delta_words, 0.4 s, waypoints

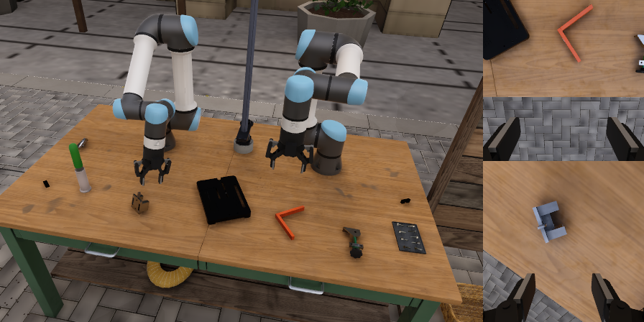R -314 885 1058, -15 98 -14, 88 19 43, 59. L 172 693 907, 0 100 0, 98 0 -18, 85. Camera 1048, 2 60 80, 100 -3 0

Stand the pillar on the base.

R left 38 down 93 away 4 tipnear 1 ccw 17 tipleft 8 L tipaway 0
